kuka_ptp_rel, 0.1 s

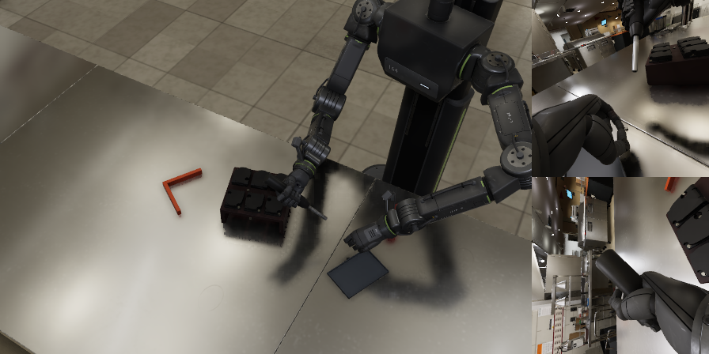R joints 37 -2 -31 77 -13 -31 162, 707 40 229, 67 68 30, 67 -39 -63, 0, tips 29 53 86, 16 30 59, 5 29 59, -7 25 55, -18 25 53. L joints 83 50 -114 90 90 -15 28, 571 172 51, -8 -41 -91, -96 29 -5, 0, tips 15 -33 90, 16 -44 91, 5 -37 57, -8 -35 50, -18 -34 46. Torso joints 687. Base. Camera 1339 598 1326, -45 -46 -76, -71 71 0

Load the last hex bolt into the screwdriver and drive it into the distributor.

L: PTP_REL {A1 -2.89, A2 0.90, A3 3.57, A4 1.04, A5 -7.54, A6 -1.20, A7 9.32}
L: GRIP(0.2)
